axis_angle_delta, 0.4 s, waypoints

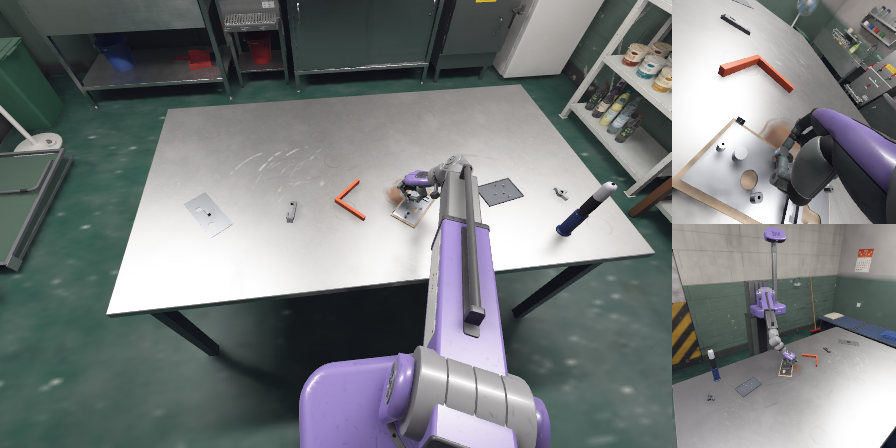R 719 -171 24, -1 2 -100, 70 72 1, 0, tips 18 35 104, 19 59 104, 7 33 70, -8 29 64, -17 31 57. Base. Head -6 55. Camera 28 163 894, 57 -6 -82, -10 -99 0

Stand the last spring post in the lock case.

position: 0.1 -0.2 -1.2; rotation: 0.78 0.63 0.01 1.8; gripper: 0.0; thumb: 0.0 0.3 -0.2; index: 0.1 -0.6 -0.3; middle: 0.0 0.0 0.0; ring: 0.0 0.0 -0.1; little: 0.1 0.0 0.1
base: 0.0 0.0 0.0
